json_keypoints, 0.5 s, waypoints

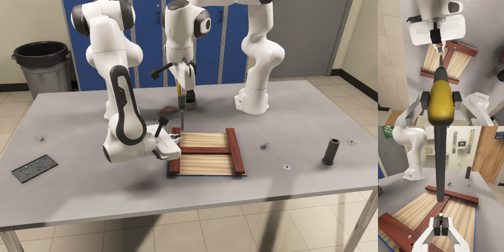R 482 -119 898, -33 94 -7, 95 33 1, 2. L 475 -107 1115, -1 4 -100, -98 -18 0, 34. Camera 1417 -241 1576, -82 14 -55, 16 99 2
{"right": {"points": [520.6, -232.5, 906.1, 471.3, -122.9, 897.5, 491.8, -115.9, 897.6]}, "left": {"points": [475.9, -112.0, 1234.7, 448.6, -111.9, 1114.8, 501.8, -102.4, 1114.9]}}

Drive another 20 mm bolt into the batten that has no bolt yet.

{"right": {"points": [520.2, -232.7, 906.3, 471.7, -122.8, 897.9, 490.7, -116.2, 898.0]}, "left": {"points": [478.4, -118.4, 1229.0, 468.0, -115.2, 1109.1, 487.6, -111.7, 1109.1]}}
